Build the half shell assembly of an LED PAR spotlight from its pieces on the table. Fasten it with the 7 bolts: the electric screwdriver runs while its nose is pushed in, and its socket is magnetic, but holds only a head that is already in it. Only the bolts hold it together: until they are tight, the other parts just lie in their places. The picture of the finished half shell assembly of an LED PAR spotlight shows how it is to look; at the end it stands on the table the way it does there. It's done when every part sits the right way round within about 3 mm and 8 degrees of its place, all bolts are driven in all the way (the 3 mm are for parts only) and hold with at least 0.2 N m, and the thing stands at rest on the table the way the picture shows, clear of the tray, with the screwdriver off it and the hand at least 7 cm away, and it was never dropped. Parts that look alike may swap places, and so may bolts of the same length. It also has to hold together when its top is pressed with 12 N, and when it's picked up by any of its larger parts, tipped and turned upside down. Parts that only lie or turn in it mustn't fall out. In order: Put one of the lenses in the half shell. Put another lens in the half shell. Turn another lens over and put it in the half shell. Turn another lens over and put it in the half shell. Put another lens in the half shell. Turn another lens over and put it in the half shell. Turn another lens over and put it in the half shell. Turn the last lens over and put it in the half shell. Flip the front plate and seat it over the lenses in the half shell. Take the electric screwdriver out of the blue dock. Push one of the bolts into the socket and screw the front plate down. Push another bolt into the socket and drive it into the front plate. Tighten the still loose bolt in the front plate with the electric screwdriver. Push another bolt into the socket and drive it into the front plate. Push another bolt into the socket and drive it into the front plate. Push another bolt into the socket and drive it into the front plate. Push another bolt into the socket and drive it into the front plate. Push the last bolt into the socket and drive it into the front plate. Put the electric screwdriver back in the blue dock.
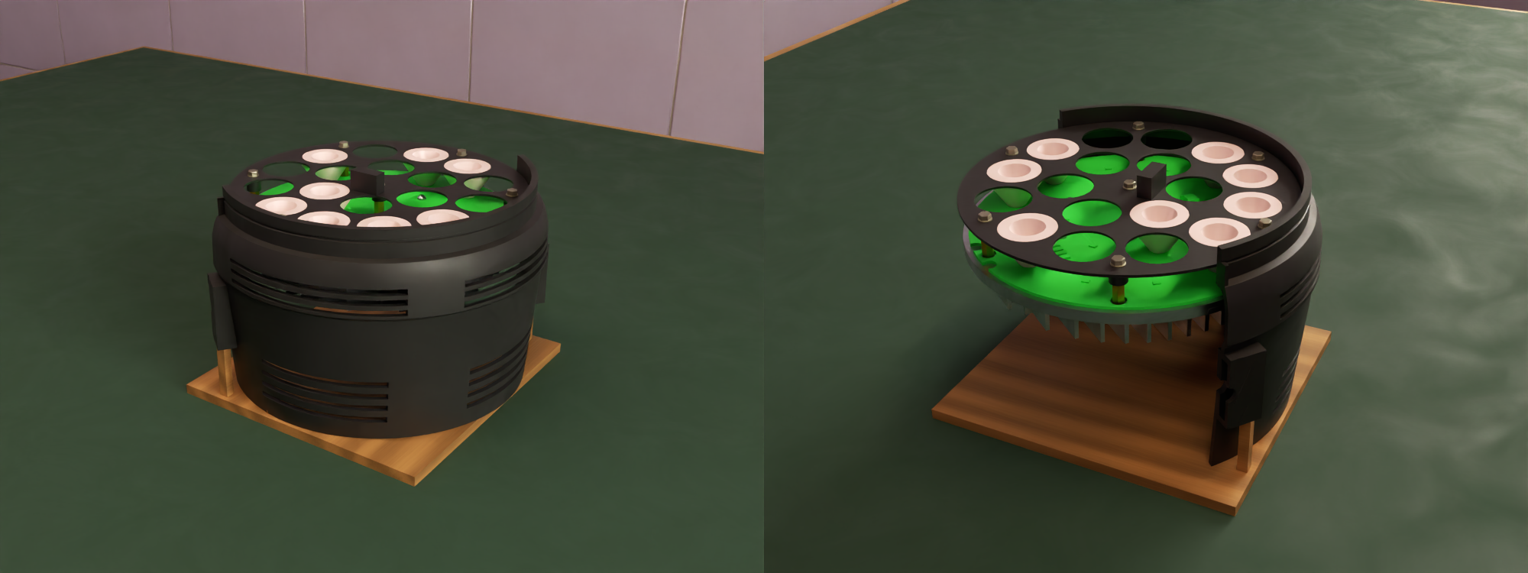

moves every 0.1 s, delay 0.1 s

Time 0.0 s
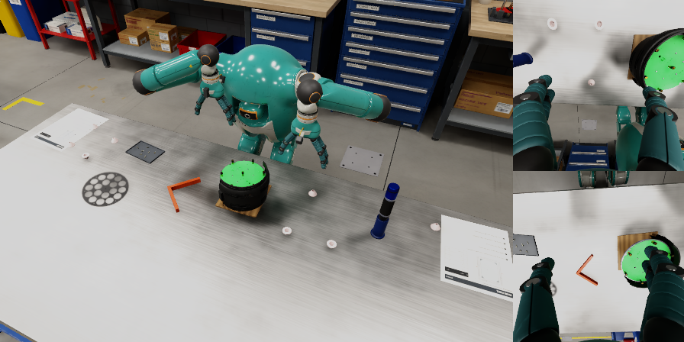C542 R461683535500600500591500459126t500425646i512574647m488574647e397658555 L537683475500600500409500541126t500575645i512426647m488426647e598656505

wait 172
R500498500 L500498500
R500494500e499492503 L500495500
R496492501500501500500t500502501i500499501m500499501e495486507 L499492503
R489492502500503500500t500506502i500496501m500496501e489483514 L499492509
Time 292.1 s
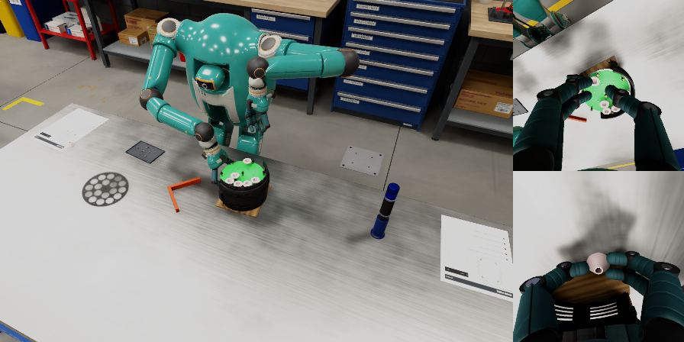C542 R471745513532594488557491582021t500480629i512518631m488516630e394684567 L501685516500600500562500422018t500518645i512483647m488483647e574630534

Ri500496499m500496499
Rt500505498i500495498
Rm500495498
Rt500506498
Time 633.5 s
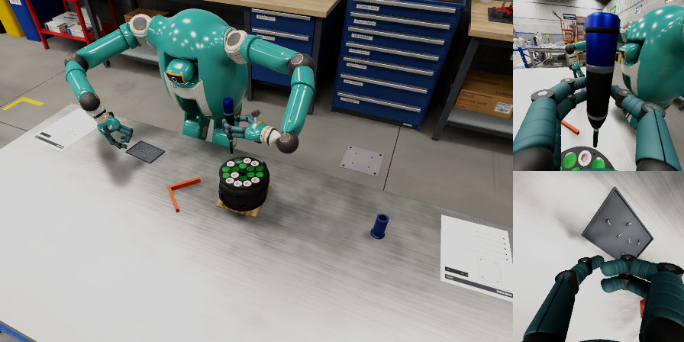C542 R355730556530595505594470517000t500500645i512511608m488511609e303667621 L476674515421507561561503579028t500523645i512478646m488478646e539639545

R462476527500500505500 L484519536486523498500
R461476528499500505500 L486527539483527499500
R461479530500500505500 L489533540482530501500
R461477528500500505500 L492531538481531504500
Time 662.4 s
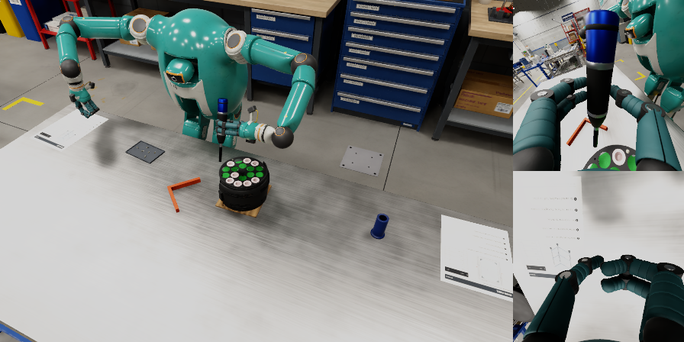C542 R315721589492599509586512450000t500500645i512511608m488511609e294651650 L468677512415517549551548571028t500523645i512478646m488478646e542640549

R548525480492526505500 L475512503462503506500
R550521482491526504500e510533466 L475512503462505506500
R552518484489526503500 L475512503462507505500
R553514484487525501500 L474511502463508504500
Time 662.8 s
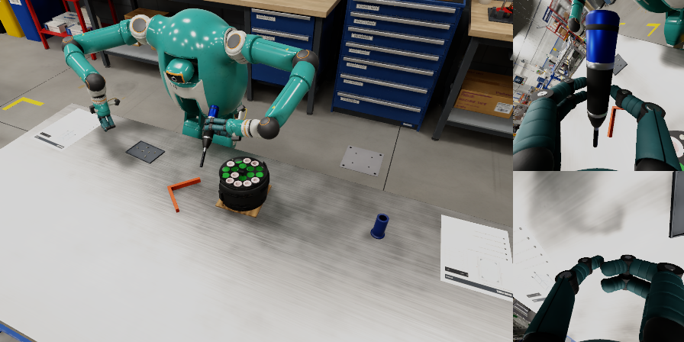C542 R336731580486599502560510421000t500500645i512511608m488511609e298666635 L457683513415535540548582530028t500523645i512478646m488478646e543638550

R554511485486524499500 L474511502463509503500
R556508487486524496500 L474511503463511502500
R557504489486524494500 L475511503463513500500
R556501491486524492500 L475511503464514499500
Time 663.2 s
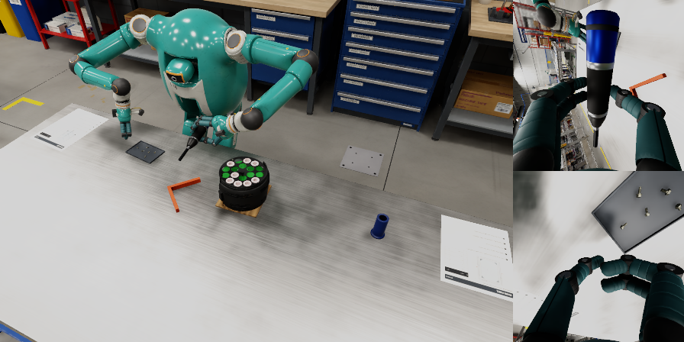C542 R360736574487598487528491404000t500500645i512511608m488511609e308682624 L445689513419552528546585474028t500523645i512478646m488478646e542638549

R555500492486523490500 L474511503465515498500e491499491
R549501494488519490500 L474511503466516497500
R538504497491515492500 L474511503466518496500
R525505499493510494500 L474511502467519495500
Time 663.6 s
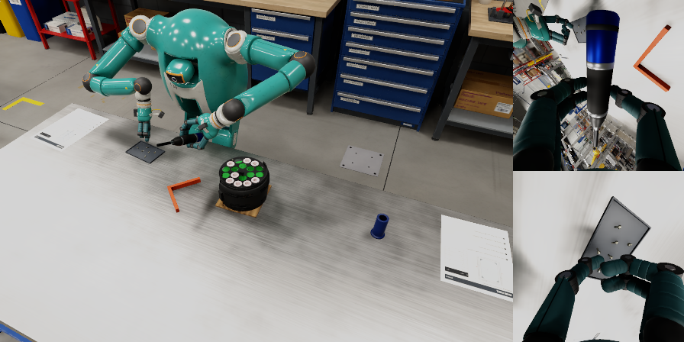C542 R382736571494596472495471404000t500500645i512511608m488511609e321697618 L434695514427566515536557426028t500523645i512478646m488478646e538639544

R513507500496505496500e508507502 L474512502468520494500
R504505500 L474512503469521493500
R500503500500500500500 L474511503470522491500
L474512503471523490500
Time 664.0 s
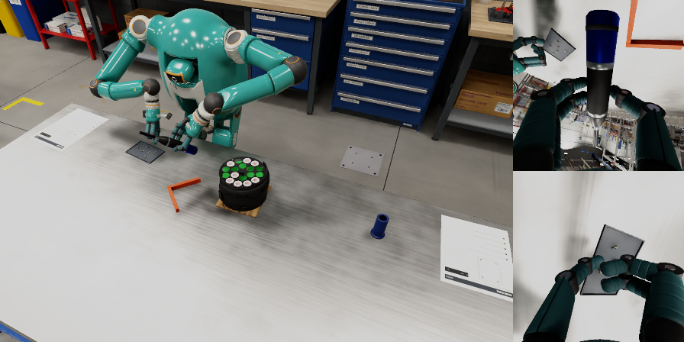C542 R388738570496594467487467406000t500500645i512511608m488511609e323699619 L423700515437577502511512401028t500523645i512478646m488478646e528641536

L474511503471524489500
L475512504473524488500
L474512503474525487500e459501483
L474512502475526485500
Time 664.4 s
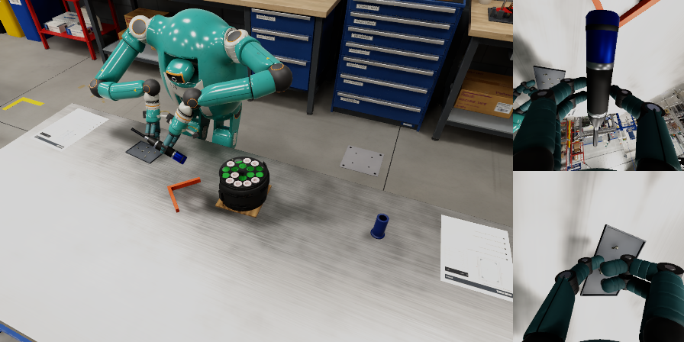C542 R388738570496595468488467406000t500500645i512511608m488511609e323699618 L412706516450586489474473407028t500523645i512478646m488478646e512643528

L473511503477526484500
L473512504479526483500
L474511503479527482500
L474512503481528481500e446494496
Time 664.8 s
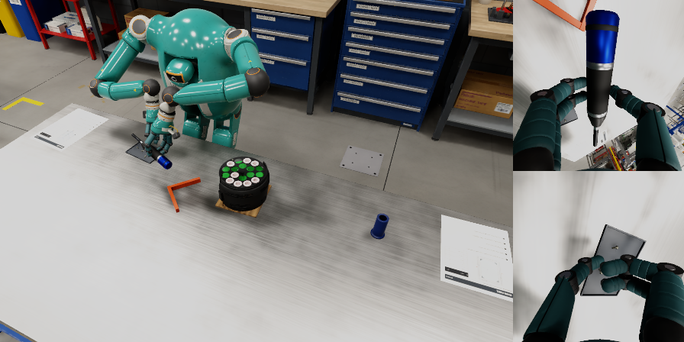C542 R387738570496595468488467406000t500500645i512511608m488511609e323699619 L401712516465590476434458438028t500523645i512478646m488478646e491643523

L474512503483528479500
L474512503484527478500
L474512503486527478500
L476512504488525479500
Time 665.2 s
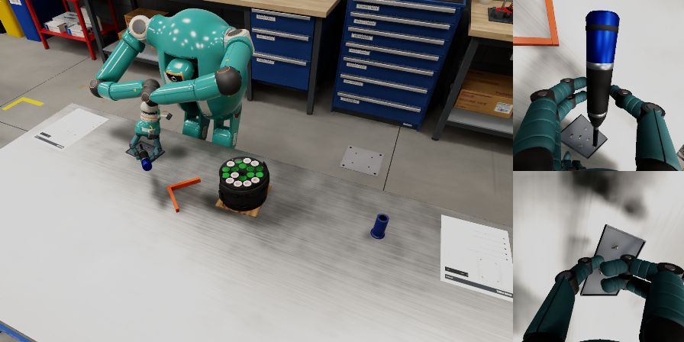C542 R387738570496595468488467406000t500500645i512511608m488511609e323699619 L390718517482592464405474482028t500523645i512478646m488478646e467641524

L480512507490521482500
L486512510493515487500
L493511512496509492500
L498509512499504496500
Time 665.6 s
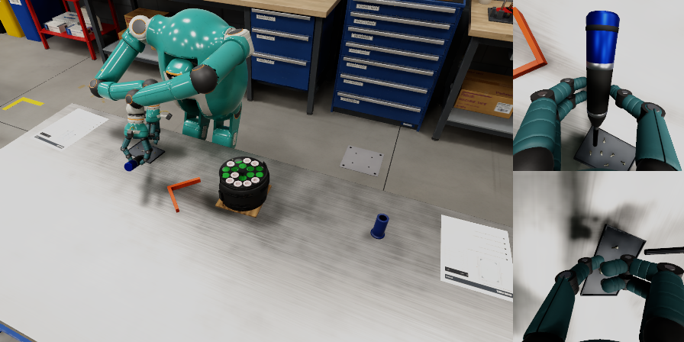C542 R387738570496595468488467406000t500500645i512511608m488511609e323699619 L382723520493590456401498511028t500523645i512478646m488478646e453642529

L500506510500501499500
L501503506
L501501503
hold
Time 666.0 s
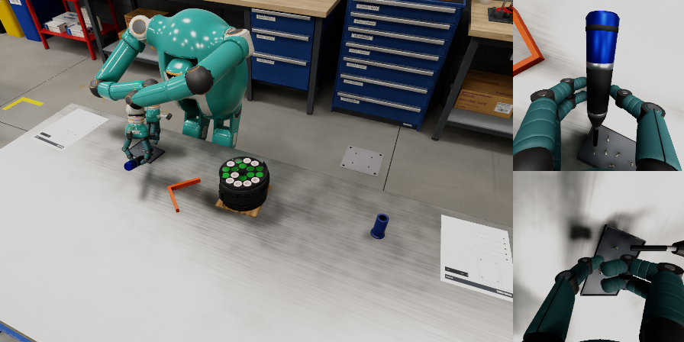C542 R388738570496595468488467406000t500500645i512511608m488511609e323699619 L382726523494590456401500513028t500523645i512478646m488478646e451644529

hold
hold
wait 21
R501502495 L502500502
R502505488500499500500 L504502505500499500500
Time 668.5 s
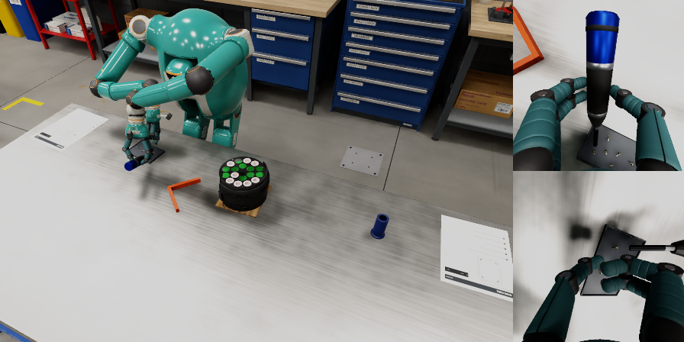C542 R388738570496595468488467406000t500500645i512511608m488511609e323699618 L382726523494590456401500513028t500523645i512478646m488478646e451644529

R502508485500498500500 L504504506500498500500
R501509486500498500500 L503504506500498500500
R501508491 L502504505
R500505496 L501503503
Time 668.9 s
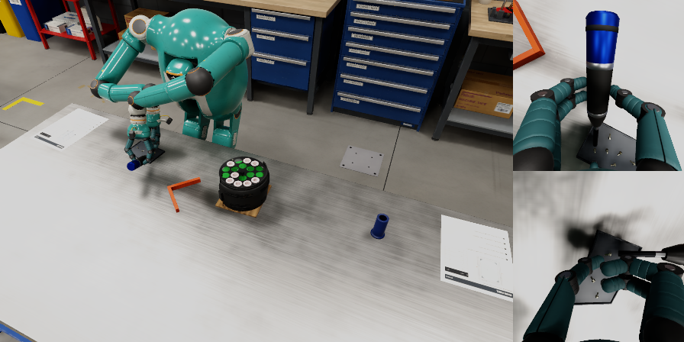C542 R388742564496595468490468406000t500500645i512511608m488511609e325699616 L384728526495590456401500511028t500523645i512478646m488478646e451645529

R500503499
L500499501
L500499501
hold
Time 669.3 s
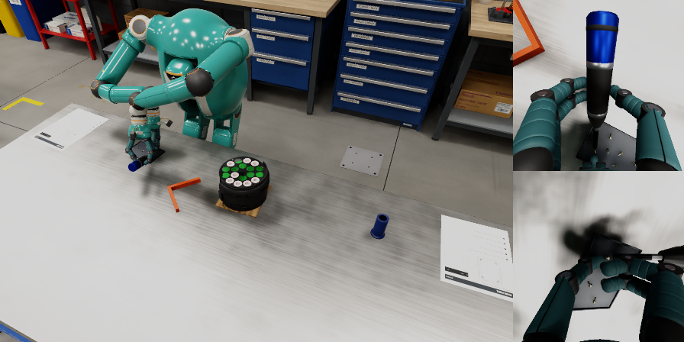C542 R388743564497595468490468406000t500500645i512511608m488511609e325699617 L384729526495590456401500511028t500523645i512478646m488478646e451645529

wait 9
R499500500 L500499501
R499500499 L500499503
R499500499 L500499504
hold
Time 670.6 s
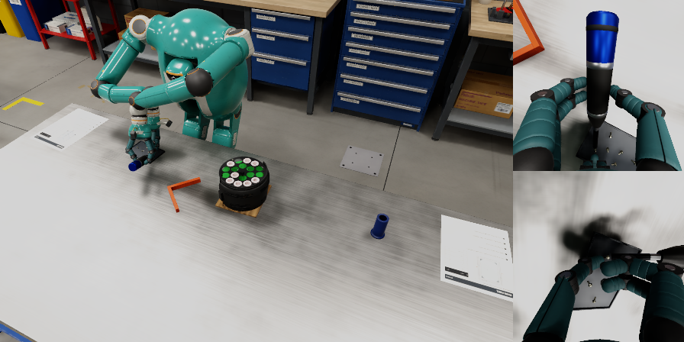C542 R388743564497595468490468406000t500500645i512511608m488511609e325699617 L384729527495590456401500511028t500523645i512478646m488478646e451645529

L500499501
L500499501
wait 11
R500500499
hold
R500500498
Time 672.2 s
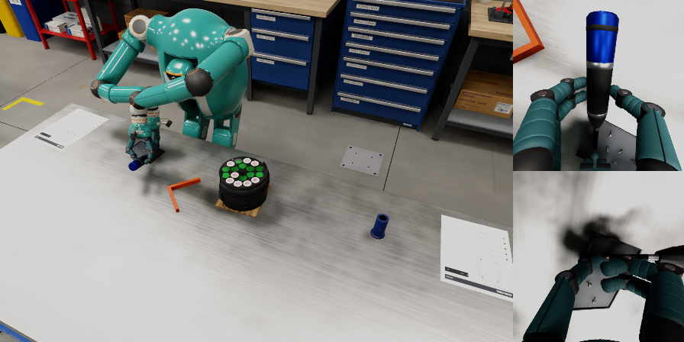C542 R388743563496595468490468406000t500500645i512511608m488511609e325699617 L384729527495590456401500511028t500523645i512478646m488478646e451646529

hold
R499500498
hold
R500499499
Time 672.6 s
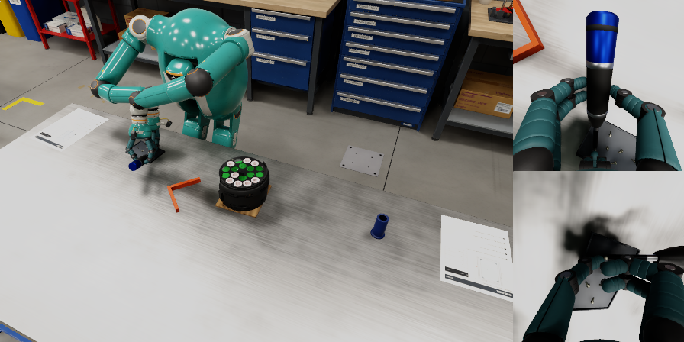C542 R388743563497595468490468406000t500500645i512511608m488511609e325699616 L384729527495590456401500511028t500523645i512478646m488478646e451646529

R500500499
R500500499
Rt500501500
hold
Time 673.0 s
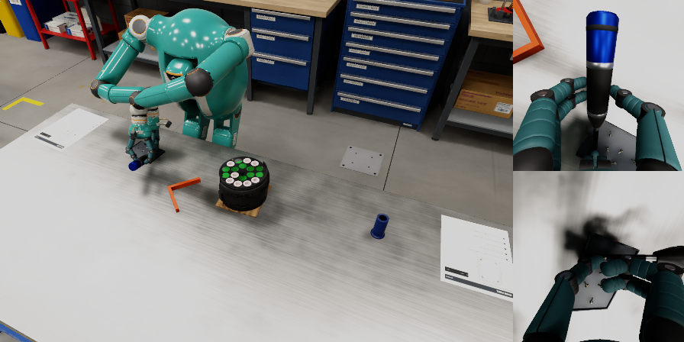C542 R388743562497595468490468406000t500499646i512511608m488511609e325699616 L384729527495590456401500511028t500523645i512478646m488478646e451645529

hold
hold
Rt500502500
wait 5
Rt500501499e515525518
hold
R500501501 L501499501500501503500
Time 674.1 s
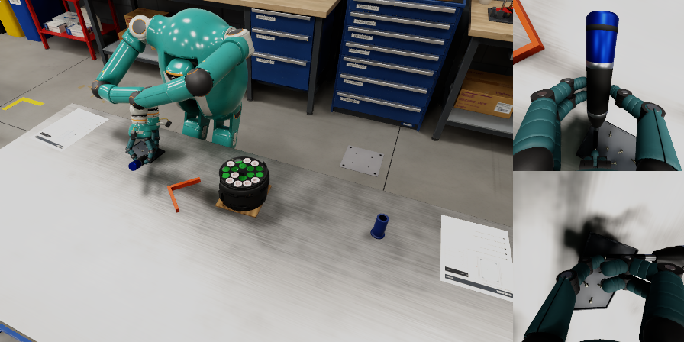C542 R388743562497595468490468406000t500500646i512511608m488511609e329705621 L384729527495590456401500511028t500523645i512478646m488478646e451645529

Rt500501499 L501499500501504508500
L502500500502506512500e525498490
L503499500501507514500
L503499500501507514500
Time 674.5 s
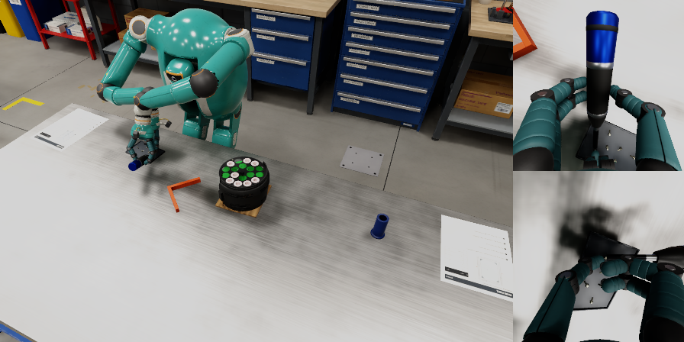C542 R388743562497595468490468406000t500500645i512511608m488511609e329705621 L384729527481589458402487517028t500523645i512478646m488478646e460645526

L502499500502507514500
Rt500501500 L502499499502507514500
L502500499501507514500
Rt500500501 L502500499501507514500
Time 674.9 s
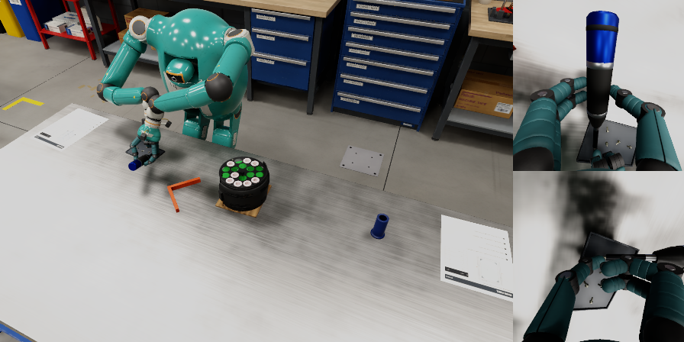C542 R388743562497595468490467406000t500501645i512511608m488511609e329705621 L384729527458583463410466526028t500523645i512478646m488478646e473649523

R500500500 L502500500501507514500
L502500500501507514500
L502501499502507514500
L502500499501506511500
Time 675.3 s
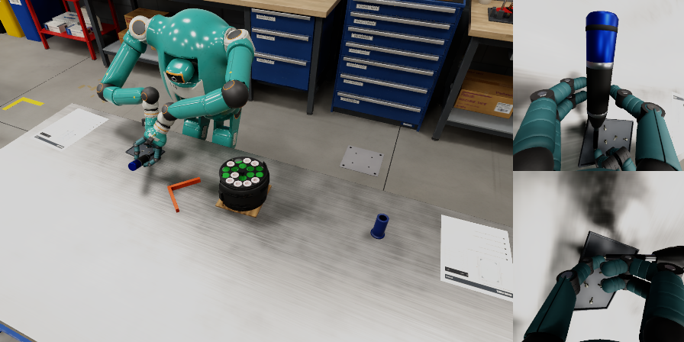C542 R388743562497595468490468406000t500501646i512511608m488511609e329705621 L385729527439573470422448535028t500523645i512478646m488478646e487656524

R500500499t500499500
L500499500500501501500
R500500500
hold
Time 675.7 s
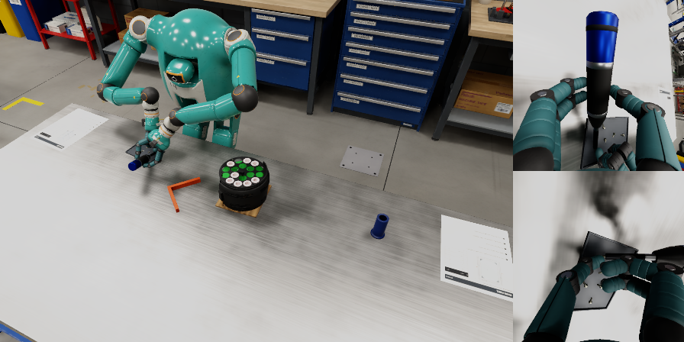C542 R388743562496595468490467406000t500500646i512511608m488511609e329705620 L385729527432569473427443537028t500523645i512477646m488478646e490658524

hold
R500500500
hold
R500500499
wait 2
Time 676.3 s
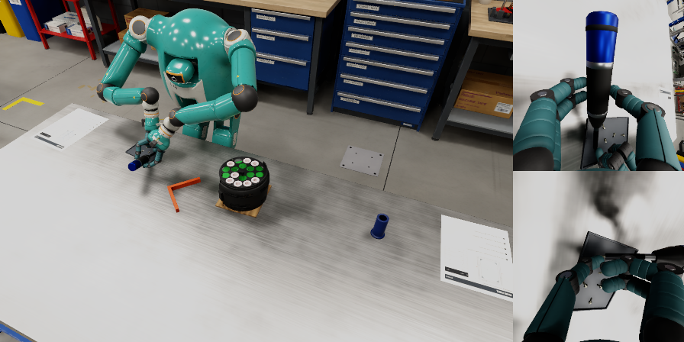C542 R388743562496595468490468406000t500499646i512511608m488511609e329705620 L385729527433569473427443537028t500523645i512477646m488478646e490658524

Rt500501499
hold
R500500501
R500498502
R501496504500499500500 L500498500
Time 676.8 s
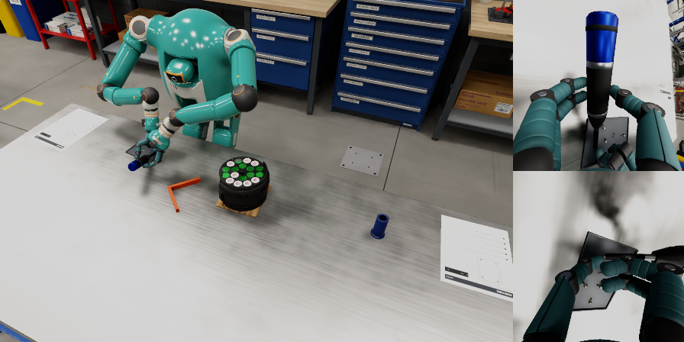C542 R388743562497595468490468406000t500500645i512511608m488511609e329705620 L385729527433569473427443537028t500523645i512477646m488478646e490658524

R501493507 L500497499
R500492512 L500495497500499498500e494490498
R499492516 L499494495499496493500
R499494516 L498493495498494488500
